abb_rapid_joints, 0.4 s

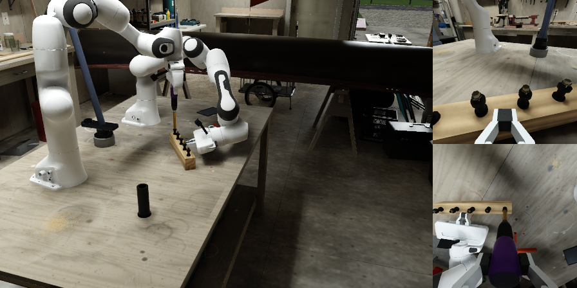R joints 43 3 16 123 -1 55 25, 337 106 1039, 0 -1 -100, -58 82 -1, 34. L joints -8 66 41 91 21 87 45, 450 -15 829, -89 -42 -19, -43 90 0, 0. Camera 1007 -1458 1511, -26 88 -40, 96 29 2
T_ROB_R: MoveAbsJ [43.0,3.0,16.5,123.0,-1.3,55.0,25.0], vmax, fine, tool0;
T_ROB_R: g_MoveTo 34.2;
T_ROB_L: MoveAbsJ [-7.6,65.8,40.7,91.4,21.1,86.8,45.0], vmax, fine, tool0;
T_ROB_L: g_MoveTo 0.0;

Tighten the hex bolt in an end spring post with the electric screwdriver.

T_ROB_R: MoveAbsJ [43.0,3.3,16.5,123.5,-1.6,54.1,25.4], vmax, fine, tool0;
T_ROB_R: g_MoveTo 24.6;
T_ROB_L: MoveAbsJ [-7.6,65.9,40.6,91.4,21.0,86.6,45.0], vmax, fine, tool0;
